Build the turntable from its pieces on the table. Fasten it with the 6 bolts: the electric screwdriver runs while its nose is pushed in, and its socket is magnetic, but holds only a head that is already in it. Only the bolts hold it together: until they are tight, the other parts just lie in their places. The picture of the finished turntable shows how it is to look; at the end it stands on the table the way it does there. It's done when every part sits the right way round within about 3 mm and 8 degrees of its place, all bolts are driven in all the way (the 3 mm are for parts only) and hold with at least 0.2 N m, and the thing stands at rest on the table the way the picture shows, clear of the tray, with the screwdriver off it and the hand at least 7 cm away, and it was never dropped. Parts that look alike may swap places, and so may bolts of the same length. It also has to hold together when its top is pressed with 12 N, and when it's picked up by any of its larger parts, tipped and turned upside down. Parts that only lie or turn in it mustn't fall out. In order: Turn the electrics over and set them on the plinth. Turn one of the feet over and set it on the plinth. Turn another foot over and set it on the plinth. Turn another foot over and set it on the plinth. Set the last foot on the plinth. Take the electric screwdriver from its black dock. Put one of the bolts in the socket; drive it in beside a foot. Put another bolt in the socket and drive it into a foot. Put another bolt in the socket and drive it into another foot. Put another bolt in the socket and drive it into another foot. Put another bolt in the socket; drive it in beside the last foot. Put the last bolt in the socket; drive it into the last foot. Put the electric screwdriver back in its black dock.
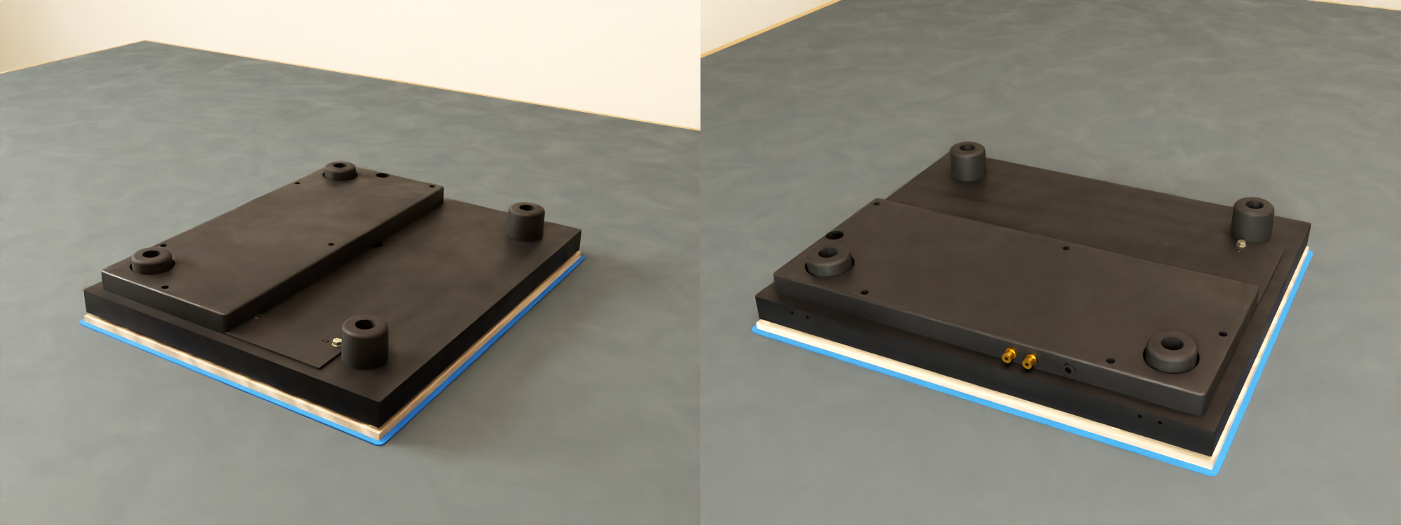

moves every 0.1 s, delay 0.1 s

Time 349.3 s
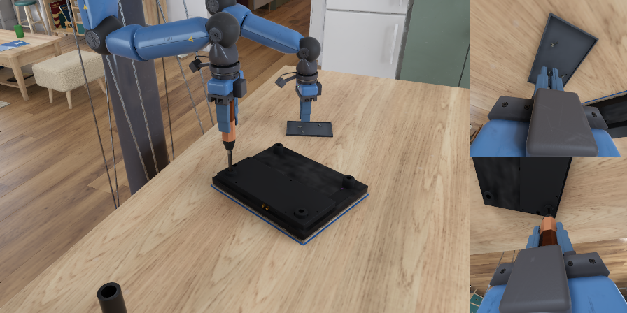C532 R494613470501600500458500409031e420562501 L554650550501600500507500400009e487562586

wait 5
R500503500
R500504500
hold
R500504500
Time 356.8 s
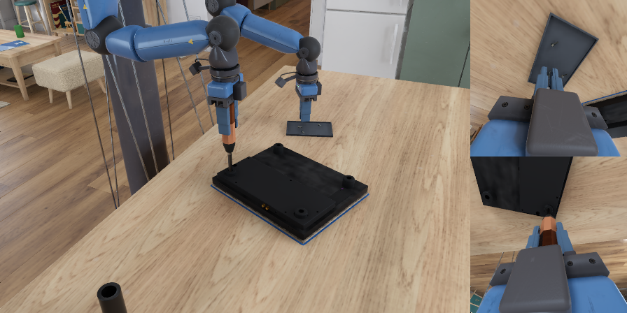C532 R494615470501600500458500409031e420562501 L554650550501600500507500400009e487562586

hold
hold
hold
hold
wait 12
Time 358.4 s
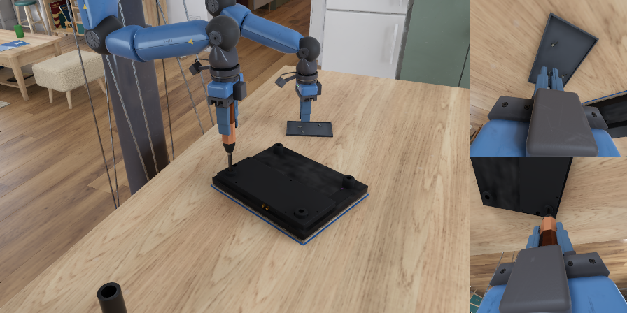C532 R494615470501600500458500409031e420562501 L554650550501600500507500400009e487562586

hold
hold
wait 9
R500504500
R500502500 L500502499
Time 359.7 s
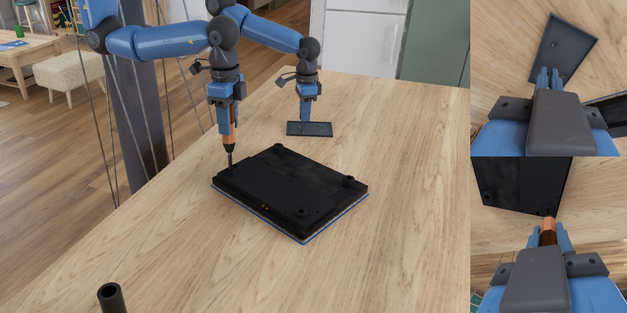C532 R494615470501600500458500409031e420562501 L554650550501600500507500400009e487562586

R500498499 L499504498
R500493500 L499507498
R500487500 L499509498
R500481500 L499508498
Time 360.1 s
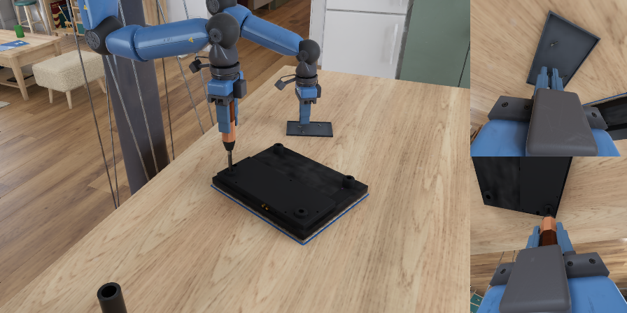C532 R494613470501600500458500409031e420562501 L553652550501600500507500400009e488562586

R499478501 L499507498
R499478501 L500506499
R499480500 L500505500
R500487500 L500504501
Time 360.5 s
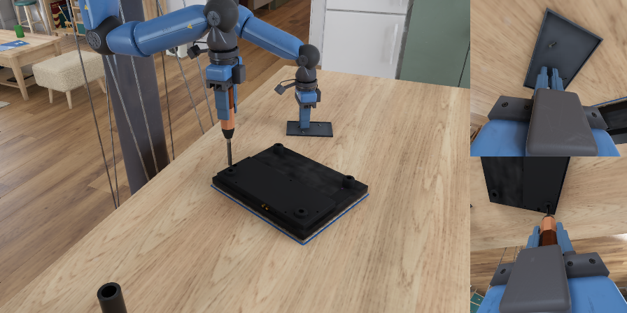C532 R494604470501600500458500409031e421562500 L553655549501600500507500400009e489562585

R501494500 L500503501
L500502500
hold
hold
L500501500500500500491
